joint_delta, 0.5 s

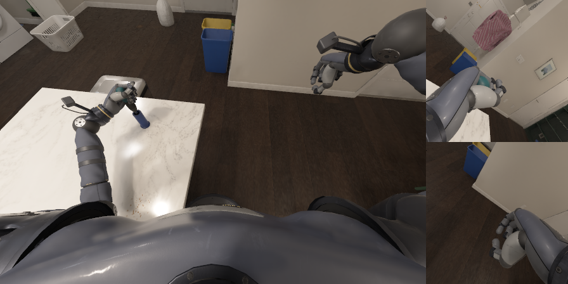R joints 71 76 -55 128 64 -87 59, 471 -329 275, 0 0 -100, 98 -20 0, 4, tips 18 33 107, 18 61 108, 6 44 74, -10 41 66, -21 39 60. L joints 6 21 19 96 103 -58 15, 548 267 208, 19 -98 3, -98 -19 -8, 0, tips 35 -65 102, 20 -37 69, 5 -36 69, -9 -31 65, -21 -30 63. Torso joints 664. Base. Camera 115 -1 596, 46 -1 -89, -2 -100 0

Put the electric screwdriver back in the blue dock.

R500501500500500501500499t500500500i501500500m500500500r500500500l500500500 L498498500495500498490500t499496497i501492485m501491487r498489489l500488485 B500500500
